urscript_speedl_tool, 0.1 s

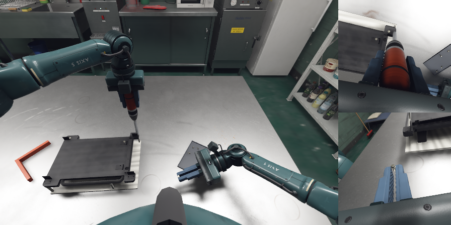R 42 550 251, -93 26 -25, -26 0 97, 6. L -135 377 437, 0 100 0, 100 0 7, 34. Base. Head 0 44. Camera 1385, 0 69 72, 100 0 0

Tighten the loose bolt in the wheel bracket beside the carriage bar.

speedl(in_tool([0.000, 0.000, 0.000, 0.00, 0.00, 0.00]), a=5) # right
rq_move(244) # right
speedl(in_tool([-0.004, -0.025, -0.012, 0.00, 0.00, 0.07]), a=5) # left
rq_move(199) # left
set_base([0.000, 0.000, 0.00])
set_head([0.00, 0.00])
